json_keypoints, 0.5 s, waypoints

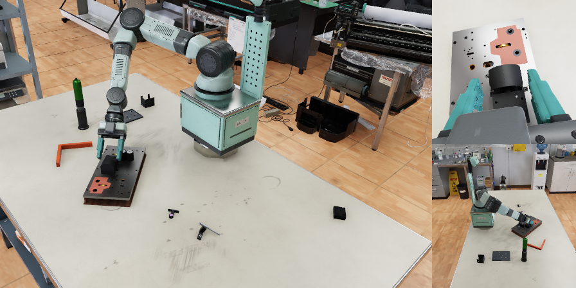R 452 -86 95, 54 55 -64, 71 -70 0, 60. Camera 1001 1020 933, -59 -60 -54, -74 68 5
{"arm": {"points": [387.3, -151.9, 172.4, 423.1, -58.5, 95.1, 480.1, -114.4, 95.2]}}

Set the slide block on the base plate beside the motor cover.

{"arm": {"points": [405.7, -106.7, 210.7, 424.2, -12.2, 128.1, 489.2, -61.7, 126.5]}}
